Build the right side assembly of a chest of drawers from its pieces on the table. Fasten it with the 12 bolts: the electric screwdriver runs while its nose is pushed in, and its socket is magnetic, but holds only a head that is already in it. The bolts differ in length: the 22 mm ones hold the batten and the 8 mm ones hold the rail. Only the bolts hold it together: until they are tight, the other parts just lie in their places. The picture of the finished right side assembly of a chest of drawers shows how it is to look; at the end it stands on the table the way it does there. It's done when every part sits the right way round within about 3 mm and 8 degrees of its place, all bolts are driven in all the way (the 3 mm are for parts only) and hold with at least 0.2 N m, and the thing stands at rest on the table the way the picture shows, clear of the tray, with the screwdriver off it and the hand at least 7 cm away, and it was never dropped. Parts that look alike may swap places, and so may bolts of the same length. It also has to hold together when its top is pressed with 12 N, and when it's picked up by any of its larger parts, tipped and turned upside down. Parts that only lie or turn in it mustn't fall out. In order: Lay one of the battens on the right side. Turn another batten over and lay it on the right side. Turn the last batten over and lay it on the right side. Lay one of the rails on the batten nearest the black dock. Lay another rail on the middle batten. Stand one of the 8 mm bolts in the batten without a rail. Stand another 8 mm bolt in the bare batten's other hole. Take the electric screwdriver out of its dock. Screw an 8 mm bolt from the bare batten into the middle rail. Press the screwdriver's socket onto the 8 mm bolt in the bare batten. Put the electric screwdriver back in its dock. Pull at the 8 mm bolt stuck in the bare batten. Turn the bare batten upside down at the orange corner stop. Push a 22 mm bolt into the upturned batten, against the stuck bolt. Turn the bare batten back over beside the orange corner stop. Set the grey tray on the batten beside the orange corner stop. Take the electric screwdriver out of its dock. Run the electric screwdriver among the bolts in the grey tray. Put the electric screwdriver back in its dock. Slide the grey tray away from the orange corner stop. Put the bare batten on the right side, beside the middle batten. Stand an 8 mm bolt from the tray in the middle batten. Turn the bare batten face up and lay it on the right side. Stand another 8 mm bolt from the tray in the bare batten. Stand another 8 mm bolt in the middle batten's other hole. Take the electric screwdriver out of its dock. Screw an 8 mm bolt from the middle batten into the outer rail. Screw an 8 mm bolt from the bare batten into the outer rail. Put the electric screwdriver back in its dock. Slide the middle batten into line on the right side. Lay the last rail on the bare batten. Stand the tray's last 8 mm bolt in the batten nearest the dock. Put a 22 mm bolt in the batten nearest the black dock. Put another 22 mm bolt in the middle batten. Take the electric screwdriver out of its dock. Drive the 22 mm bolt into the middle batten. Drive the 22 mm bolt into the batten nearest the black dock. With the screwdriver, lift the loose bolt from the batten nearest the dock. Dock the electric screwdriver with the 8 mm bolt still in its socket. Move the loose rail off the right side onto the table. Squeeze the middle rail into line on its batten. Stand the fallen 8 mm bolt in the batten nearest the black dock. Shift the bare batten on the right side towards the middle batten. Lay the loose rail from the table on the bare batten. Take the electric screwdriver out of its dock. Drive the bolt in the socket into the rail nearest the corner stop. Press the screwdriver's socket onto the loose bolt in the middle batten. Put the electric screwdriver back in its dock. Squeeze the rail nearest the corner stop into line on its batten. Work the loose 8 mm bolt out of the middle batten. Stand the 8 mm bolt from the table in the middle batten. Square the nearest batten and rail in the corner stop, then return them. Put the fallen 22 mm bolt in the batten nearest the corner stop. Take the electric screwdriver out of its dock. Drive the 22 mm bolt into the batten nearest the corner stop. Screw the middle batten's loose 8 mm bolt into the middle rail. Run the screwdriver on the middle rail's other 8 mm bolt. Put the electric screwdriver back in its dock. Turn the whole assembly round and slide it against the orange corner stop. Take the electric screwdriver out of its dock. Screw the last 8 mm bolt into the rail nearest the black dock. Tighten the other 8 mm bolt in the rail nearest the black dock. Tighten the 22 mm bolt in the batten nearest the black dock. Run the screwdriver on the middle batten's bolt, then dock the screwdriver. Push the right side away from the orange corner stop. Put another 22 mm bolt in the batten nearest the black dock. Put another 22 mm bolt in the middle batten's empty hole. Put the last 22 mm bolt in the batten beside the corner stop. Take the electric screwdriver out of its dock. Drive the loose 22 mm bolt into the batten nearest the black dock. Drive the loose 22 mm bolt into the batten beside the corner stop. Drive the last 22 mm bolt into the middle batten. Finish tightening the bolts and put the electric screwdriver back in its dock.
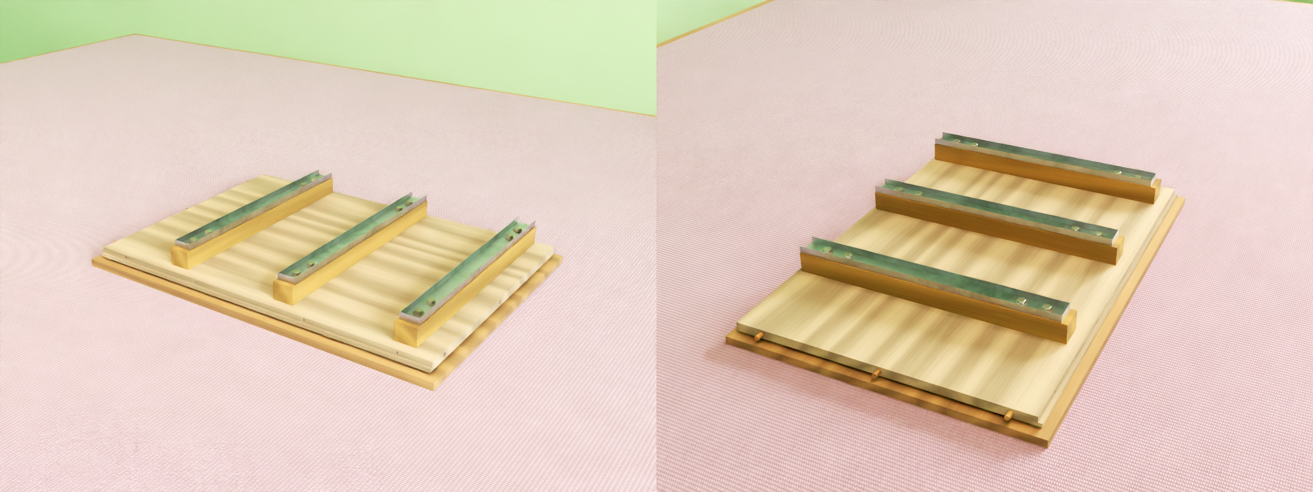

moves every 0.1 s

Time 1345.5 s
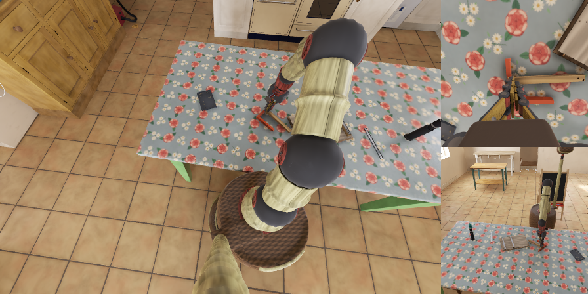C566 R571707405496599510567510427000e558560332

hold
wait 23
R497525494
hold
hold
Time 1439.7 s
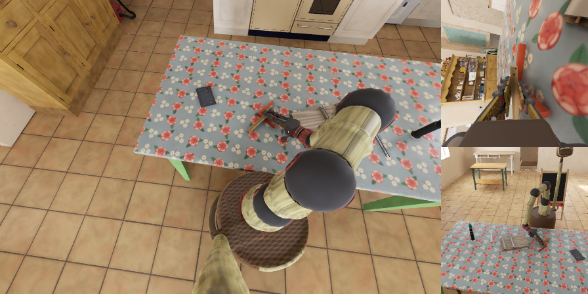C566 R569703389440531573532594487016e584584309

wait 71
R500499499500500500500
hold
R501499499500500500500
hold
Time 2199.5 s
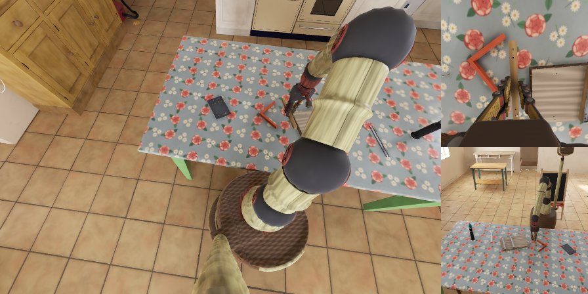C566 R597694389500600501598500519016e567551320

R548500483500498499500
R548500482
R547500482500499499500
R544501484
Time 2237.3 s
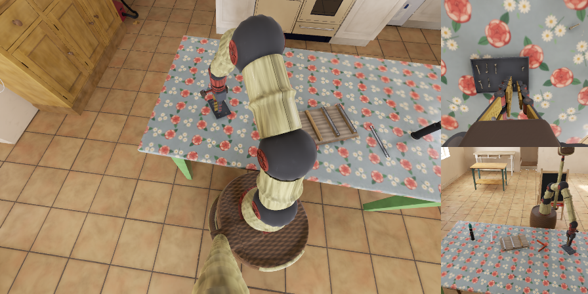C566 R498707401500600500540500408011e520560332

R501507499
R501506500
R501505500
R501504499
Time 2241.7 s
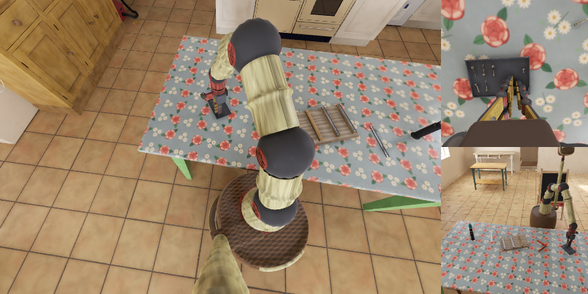C566 R498711400500600500539500408006e519563334

hold
hold
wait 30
R501496499
R501492500
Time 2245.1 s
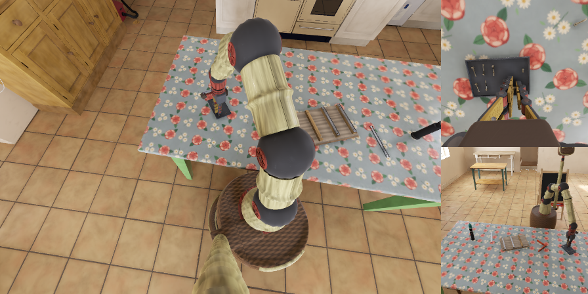C566 R498710400500600500539500408006e519563334

R501485500
R501479499
R503474499500499500500
R505472498500497500500
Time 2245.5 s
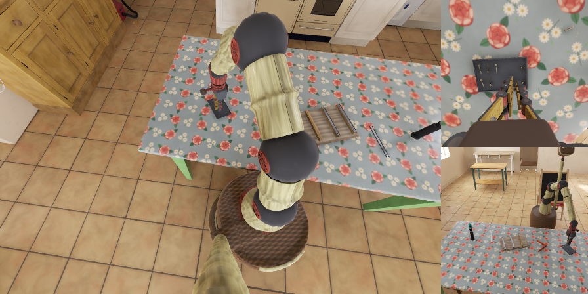C566 R499701400500600501541501409006e520558330

R511474497500493500500
R517479495500488500500
R527487492499480500500
R535492490499474500500
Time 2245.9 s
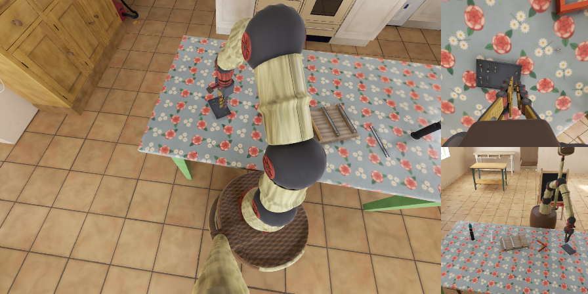C566 R505694399500600501556501417006e525552325

R542497488500470500500
R546498488500467500500
R549500486500465499500
R549500487500465499500
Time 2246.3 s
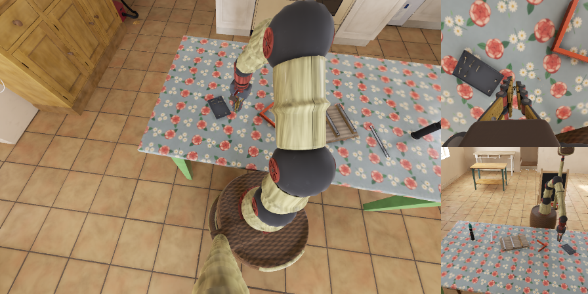C566 R526694393499600501591501458006e534549321

R548500487500465499500
R548500487500466499500
R548499486500466499500
R548499485500465499500
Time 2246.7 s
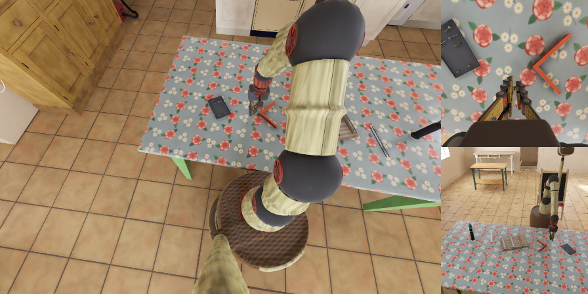C566 R547695388499600501600501507006e543547318

R548499485500465499500
R547500486500466499500
R544501488500468499500
R540504489500471498500
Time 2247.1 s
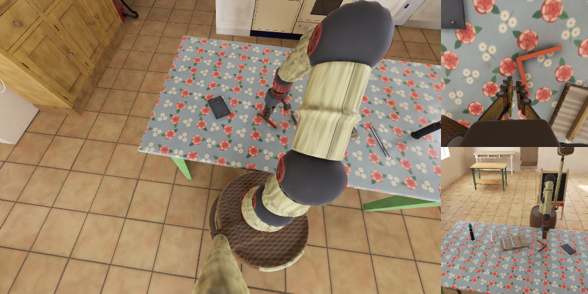C566 R566695383499600501585500553006e551547316

R531508491500477498500
R521511494500483499500
R512513497500490499500
R505513498500496499500
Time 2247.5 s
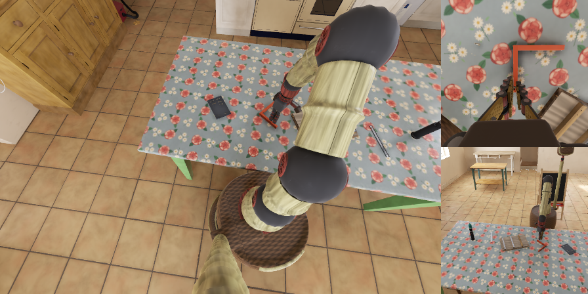C566 R574701381500600501571499570006e556549318

R501511499
R500507499
R499503499
hold
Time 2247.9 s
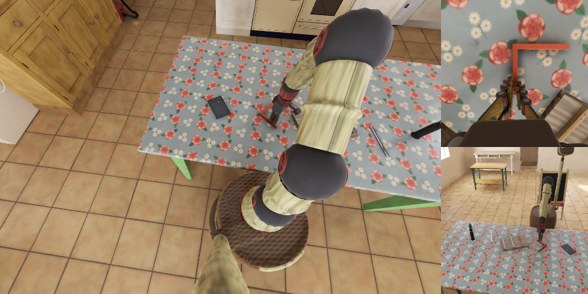C566 R574704381501600501571499570006e557551320

hold
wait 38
R499499499
R499500499
R499501498
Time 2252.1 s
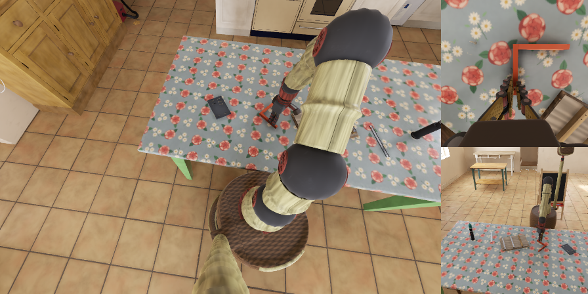C566 R574705381501600501571499570006e557551320

R499502498
R499502498
R500502499
R500501499
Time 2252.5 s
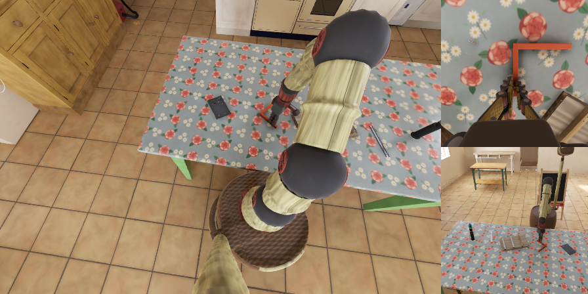C566 R574706381501600501571499570006e557552321

hold
R499499498
R499499498500499500514
R499499499500499500506
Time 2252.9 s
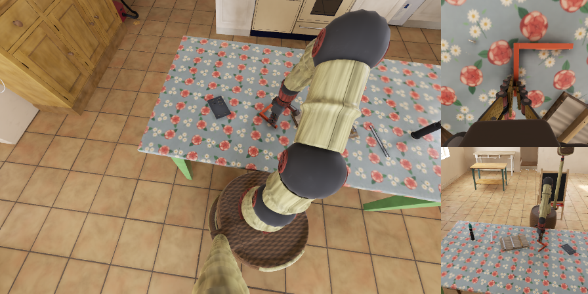C566 R574707381500600501571499571006e557552321

hold
hold
hold
hold
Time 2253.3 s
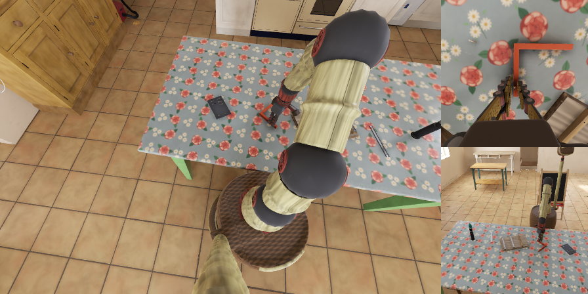C566 R574707381500600501571499571011e557552321

R500499499
R500498499
R500497499
R499495498498501498500
R499493498496501495500
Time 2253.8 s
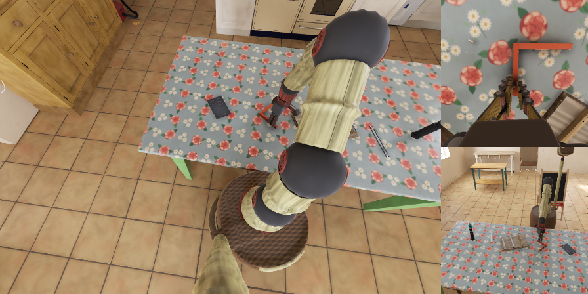C566 R574706381501600500571499570012e557552321

R499493499492500491500
R499493500487501488500
R499494501483501484500
R500496500481502481500
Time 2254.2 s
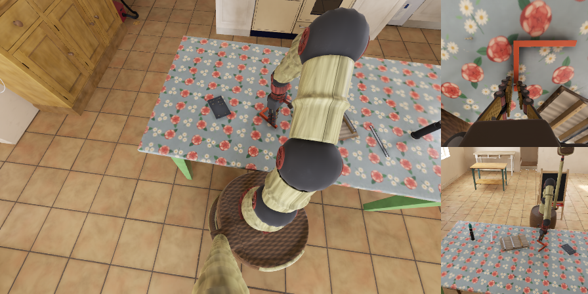C566 R574704381517597482572500570012e551555328

R499497499479502479500
R499497500479501479500
R499499500478501480500
R499500500478501480500
